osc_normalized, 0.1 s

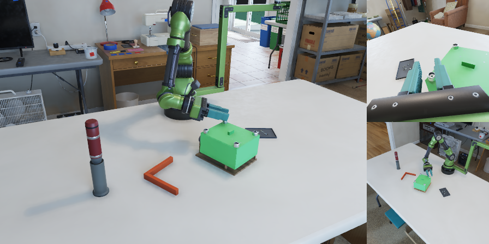R 343 8 133, 50 83 -23, 86 -52 0, 28. Camera 1163 -548 581, -81 39 -44, 43 90 1

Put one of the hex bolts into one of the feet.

[-0.006, 0.042, 0.012, -0.129, 0.075, 0.001, 0.41]
